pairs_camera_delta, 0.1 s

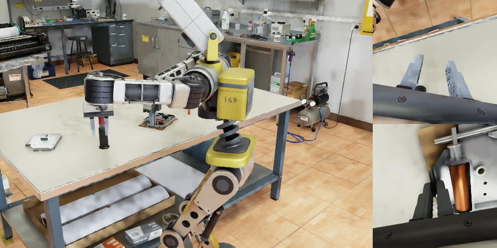R -174 -4 1924, -1 93 37, 40 -33 85, 8. L -337 33 1454, -1 93 37, -98 7 -21, 38. Base. Camera 730, 1 -93 -37

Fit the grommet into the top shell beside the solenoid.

R: position x=+1 y=+3 z=+0 rotation rx=+0.0 ry=+0.0 rz=-0.2 grip=-8 | L: position x=+0 y=+0 z=+0 | base forward=+0 left=+0 turn_left=+0.0
